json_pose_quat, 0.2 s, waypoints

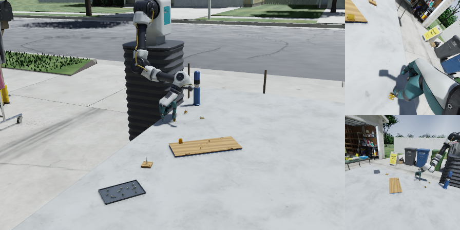R 301 -480 30, 0 2 -100, -52 -86 -1, 31, tips 15 15 125, 15 79 125, 6 43 74, -10 40 66, -21 39 60. Base. Camera 1056 -2014 692, -40 84 -35, 91 42 -1
{"arm": {"position": [0.301, -0.480, 0.030], "rotation": [0.008, -0.963, 0.268, 0.003], "gripper": 0.031, "thumb": [0.015, 0.015, 0.125], "index": [0.015, 0.079, 0.125], "middle": [0.006, 0.043, 0.074], "ring": [-0.010, 0.040, 0.066], "little": [-0.021, 0.039, 0.060]}, "base": [0.000, 0.000, 0.000]}

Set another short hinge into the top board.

{"arm": {"position": [0.309, -0.465, 0.049], "rotation": [0.007, -0.964, 0.267, 0.003], "gripper": 0.032, "thumb": [0.015, 0.014, 0.125], "ring": [-0.010, 0.041, 0.065]}}
